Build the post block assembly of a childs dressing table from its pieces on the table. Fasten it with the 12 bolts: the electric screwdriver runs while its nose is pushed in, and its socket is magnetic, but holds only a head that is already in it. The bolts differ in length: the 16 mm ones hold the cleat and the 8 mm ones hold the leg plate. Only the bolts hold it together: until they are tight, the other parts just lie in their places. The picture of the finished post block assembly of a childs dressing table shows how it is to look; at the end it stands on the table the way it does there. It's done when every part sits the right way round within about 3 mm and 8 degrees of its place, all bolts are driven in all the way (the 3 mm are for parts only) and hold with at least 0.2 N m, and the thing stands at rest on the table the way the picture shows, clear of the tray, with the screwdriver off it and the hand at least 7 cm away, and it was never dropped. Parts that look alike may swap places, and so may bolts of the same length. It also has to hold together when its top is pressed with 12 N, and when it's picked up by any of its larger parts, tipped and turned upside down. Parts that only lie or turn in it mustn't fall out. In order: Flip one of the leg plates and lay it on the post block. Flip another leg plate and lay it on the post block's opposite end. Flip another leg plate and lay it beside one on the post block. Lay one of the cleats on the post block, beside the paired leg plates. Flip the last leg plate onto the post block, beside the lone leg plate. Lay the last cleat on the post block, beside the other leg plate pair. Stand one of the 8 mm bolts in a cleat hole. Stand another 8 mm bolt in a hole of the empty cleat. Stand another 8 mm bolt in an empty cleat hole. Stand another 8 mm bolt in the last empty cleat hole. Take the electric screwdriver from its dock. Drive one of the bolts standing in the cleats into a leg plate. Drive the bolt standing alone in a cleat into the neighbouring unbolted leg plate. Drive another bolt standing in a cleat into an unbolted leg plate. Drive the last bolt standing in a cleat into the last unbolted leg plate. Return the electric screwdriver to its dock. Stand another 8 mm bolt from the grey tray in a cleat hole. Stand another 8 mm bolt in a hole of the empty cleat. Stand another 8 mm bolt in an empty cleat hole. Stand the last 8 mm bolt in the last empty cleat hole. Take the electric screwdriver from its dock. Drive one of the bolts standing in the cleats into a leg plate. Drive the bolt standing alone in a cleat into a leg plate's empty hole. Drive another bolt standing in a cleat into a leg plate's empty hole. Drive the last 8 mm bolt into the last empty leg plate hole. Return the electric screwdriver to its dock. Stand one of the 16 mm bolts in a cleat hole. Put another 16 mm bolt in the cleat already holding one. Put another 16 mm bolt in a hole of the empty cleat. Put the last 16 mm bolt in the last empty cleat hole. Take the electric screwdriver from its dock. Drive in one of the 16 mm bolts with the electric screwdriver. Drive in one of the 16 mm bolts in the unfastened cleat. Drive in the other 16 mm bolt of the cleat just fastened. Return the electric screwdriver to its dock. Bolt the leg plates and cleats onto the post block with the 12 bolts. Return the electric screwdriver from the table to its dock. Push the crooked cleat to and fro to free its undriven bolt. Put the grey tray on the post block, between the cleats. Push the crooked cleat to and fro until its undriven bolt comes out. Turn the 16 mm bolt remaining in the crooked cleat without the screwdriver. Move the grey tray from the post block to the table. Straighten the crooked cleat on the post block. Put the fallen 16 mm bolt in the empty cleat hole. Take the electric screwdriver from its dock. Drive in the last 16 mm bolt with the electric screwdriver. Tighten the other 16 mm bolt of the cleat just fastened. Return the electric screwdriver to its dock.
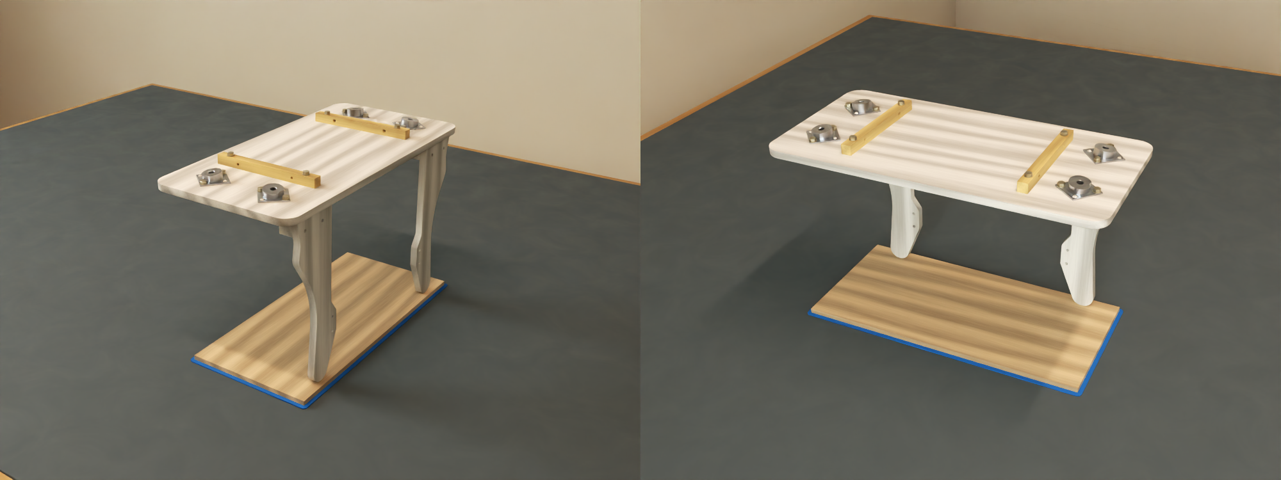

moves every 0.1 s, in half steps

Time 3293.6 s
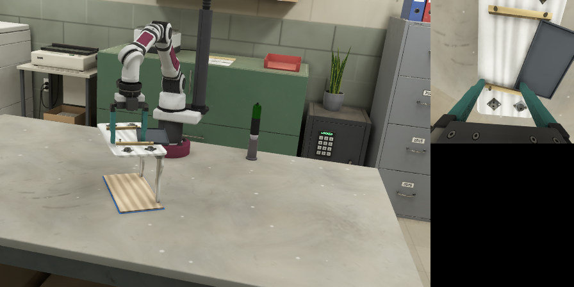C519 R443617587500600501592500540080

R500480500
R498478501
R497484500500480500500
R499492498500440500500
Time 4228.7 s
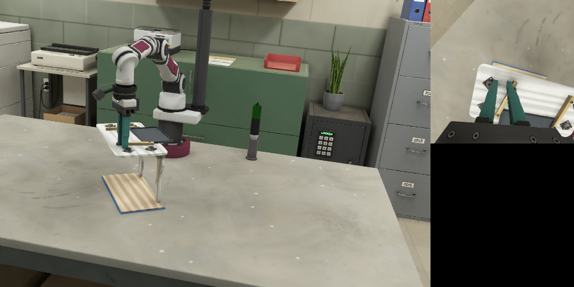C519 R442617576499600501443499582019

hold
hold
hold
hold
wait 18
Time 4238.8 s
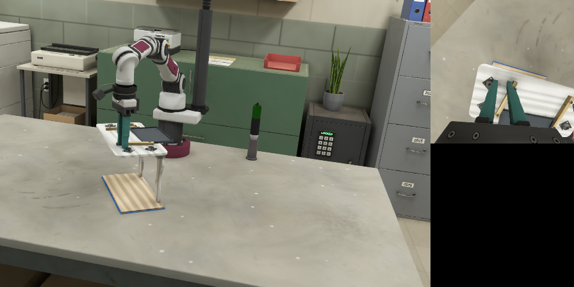C519 R442617576499600501442499582019

hold
hold
hold
hold
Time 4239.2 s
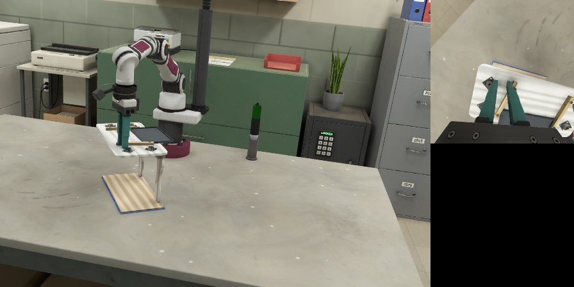C519 R442617576499600501442499582019

hold
hold
hold
hold
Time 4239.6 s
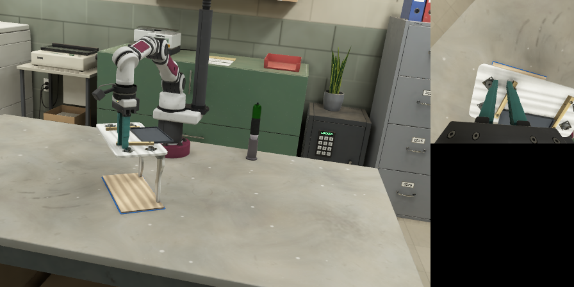C519 R442617576499600501442499582019

hold
hold
hold
hold
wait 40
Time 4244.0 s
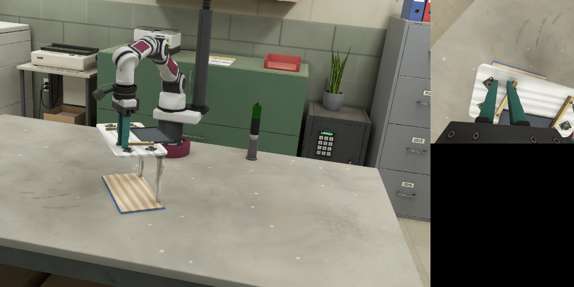C519 R442617576499600501442499582019

hold
hold
hold
hold
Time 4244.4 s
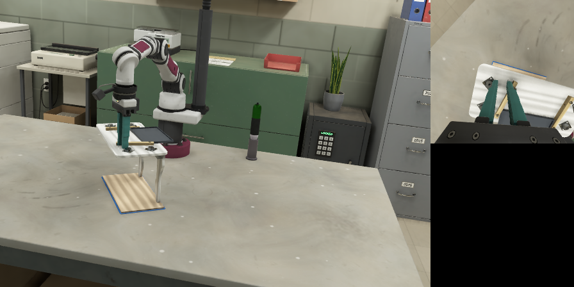C519 R442617576499600501442499582019

hold
hold
hold
hold
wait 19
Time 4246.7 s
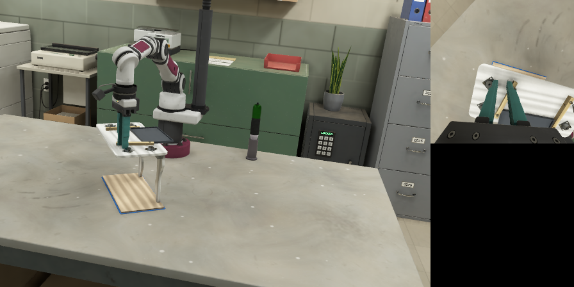C519 R442617576499600501442499581019

hold
hold
hold
hold
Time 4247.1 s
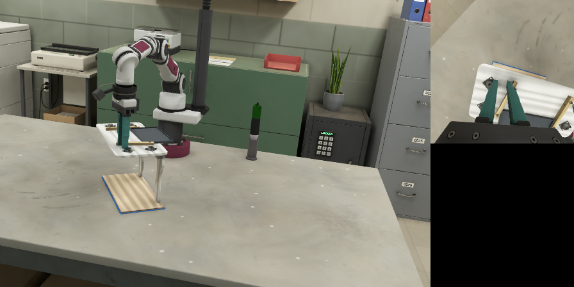C519 R442617576499600501442499581019

hold
hold
hold
hold
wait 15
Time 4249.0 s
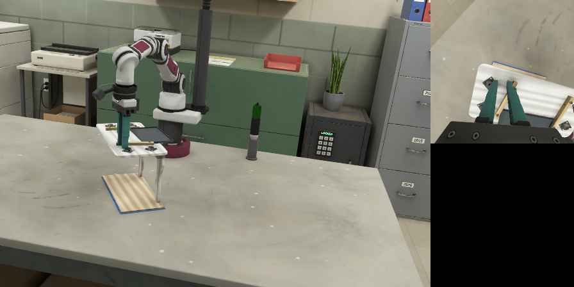C519 R442617576499600501442499581019

hold
hold
hold
hold
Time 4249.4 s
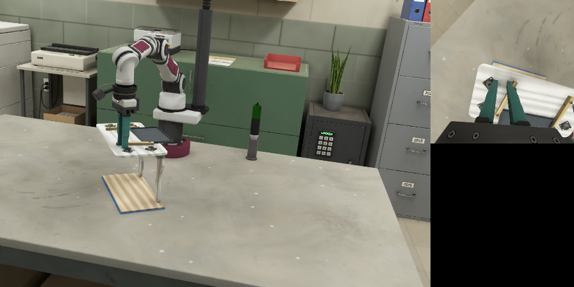C519 R442617576499600501442499581019

hold
hold
hold
hold
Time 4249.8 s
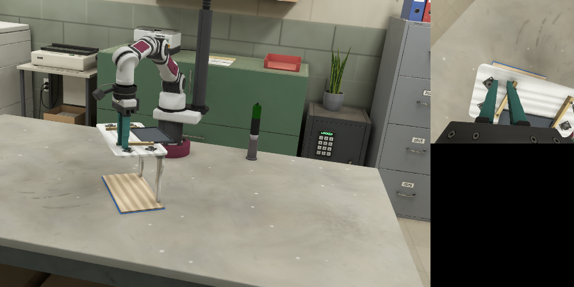C519 R442617576499600501442499581019

hold
hold
hold
R500500500500500500490
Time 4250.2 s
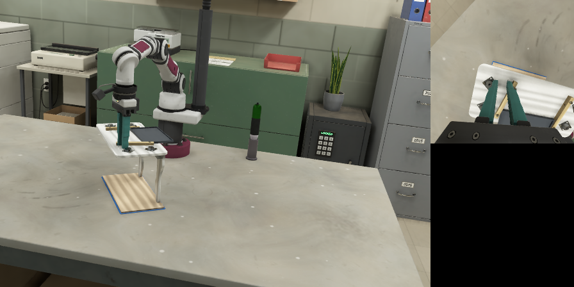C519 R442617576499600501442499581019

hold
hold
hold
R500496500
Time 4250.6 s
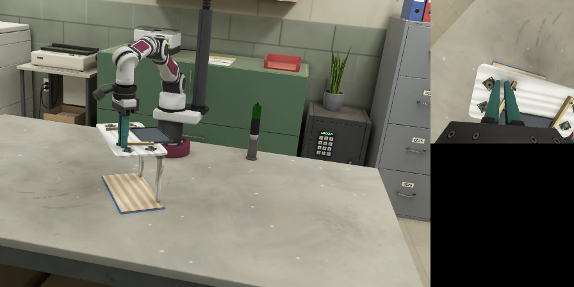C519 R441617576499600501442499581008

R500488500
R500480500
R499478498
R499482498500508500500
